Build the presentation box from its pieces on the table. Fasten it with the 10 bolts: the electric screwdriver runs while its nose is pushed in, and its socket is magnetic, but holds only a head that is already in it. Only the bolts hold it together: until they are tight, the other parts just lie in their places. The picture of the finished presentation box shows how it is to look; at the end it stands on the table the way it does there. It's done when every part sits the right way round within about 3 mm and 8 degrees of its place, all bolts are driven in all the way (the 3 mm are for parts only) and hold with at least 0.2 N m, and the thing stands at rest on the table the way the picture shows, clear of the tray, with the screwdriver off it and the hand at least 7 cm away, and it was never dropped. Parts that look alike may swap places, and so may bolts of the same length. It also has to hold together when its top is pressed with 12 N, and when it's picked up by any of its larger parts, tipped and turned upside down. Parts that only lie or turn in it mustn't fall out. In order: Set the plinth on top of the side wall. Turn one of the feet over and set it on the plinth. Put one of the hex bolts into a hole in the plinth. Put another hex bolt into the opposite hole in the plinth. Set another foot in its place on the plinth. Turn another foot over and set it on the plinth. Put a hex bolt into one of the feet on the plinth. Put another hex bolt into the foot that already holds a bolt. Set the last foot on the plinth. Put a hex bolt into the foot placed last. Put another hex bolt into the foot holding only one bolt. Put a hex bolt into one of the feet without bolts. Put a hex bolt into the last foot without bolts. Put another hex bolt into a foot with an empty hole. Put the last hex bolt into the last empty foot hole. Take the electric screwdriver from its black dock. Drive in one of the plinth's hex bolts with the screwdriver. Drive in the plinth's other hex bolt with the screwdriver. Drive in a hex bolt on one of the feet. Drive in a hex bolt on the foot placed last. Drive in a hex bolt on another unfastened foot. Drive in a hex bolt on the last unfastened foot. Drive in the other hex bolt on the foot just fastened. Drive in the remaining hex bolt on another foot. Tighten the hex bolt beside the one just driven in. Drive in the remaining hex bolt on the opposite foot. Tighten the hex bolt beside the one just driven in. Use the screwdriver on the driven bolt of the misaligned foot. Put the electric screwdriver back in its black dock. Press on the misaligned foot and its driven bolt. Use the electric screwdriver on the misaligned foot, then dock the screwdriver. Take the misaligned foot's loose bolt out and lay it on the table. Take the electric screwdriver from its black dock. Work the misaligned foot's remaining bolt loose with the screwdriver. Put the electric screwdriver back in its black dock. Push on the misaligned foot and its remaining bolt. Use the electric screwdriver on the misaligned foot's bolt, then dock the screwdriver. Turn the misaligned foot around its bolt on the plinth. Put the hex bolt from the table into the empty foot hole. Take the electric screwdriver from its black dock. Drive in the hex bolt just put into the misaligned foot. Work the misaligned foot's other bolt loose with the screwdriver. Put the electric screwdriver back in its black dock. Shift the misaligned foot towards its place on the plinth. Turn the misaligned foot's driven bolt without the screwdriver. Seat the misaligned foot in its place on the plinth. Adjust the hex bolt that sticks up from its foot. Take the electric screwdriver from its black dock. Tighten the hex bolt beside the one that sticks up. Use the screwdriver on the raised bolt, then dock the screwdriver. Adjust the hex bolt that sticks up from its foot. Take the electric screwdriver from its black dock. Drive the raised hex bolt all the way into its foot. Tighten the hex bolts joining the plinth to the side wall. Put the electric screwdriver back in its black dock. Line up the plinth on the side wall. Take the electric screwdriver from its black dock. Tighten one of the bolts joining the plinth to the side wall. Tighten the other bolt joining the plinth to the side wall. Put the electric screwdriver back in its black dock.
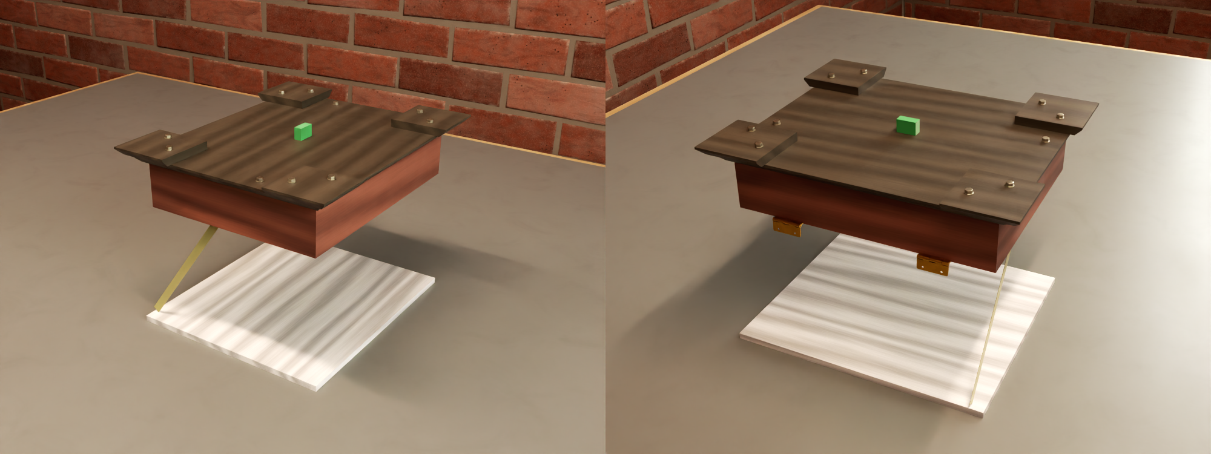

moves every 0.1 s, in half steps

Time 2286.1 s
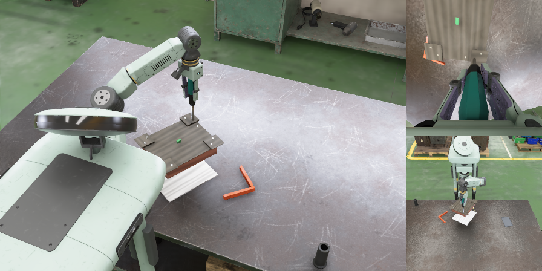C544 R484776600501600499432501573027e412753560

R500520498
R500514500
R500494502
R500490500
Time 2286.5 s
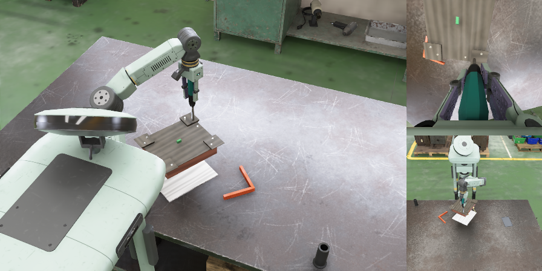C544 R484776600501600500432501573027e412753560

hold
R500498498
hold
R500506500
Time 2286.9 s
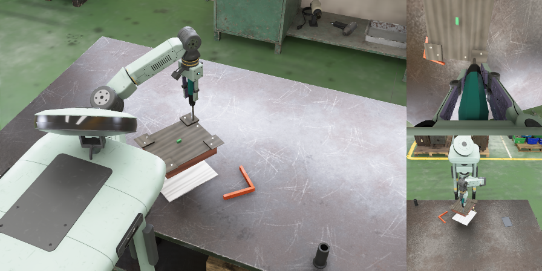C544 R484776600501600500432501573027e412753560

R500520500
R500514500
R498494502
R500490502
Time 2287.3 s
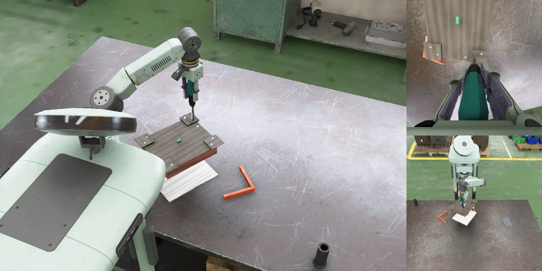C544 R484776600501600500431501573027e412753560

hold
R500498498
hold
R498506500
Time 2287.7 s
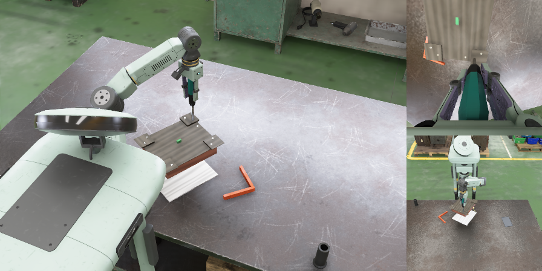C544 R484776600501600500432501573027e412753560

R500520500
R500514500
R500496502
R500490502
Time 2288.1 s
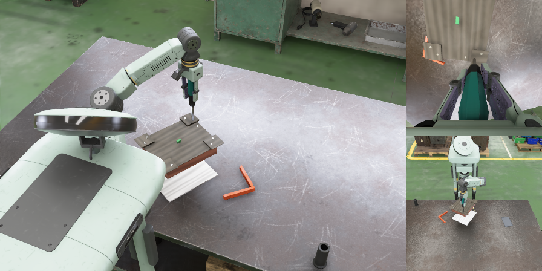C544 R484777600501600500431501573027e412753560

hold
hold
hold
R500498500
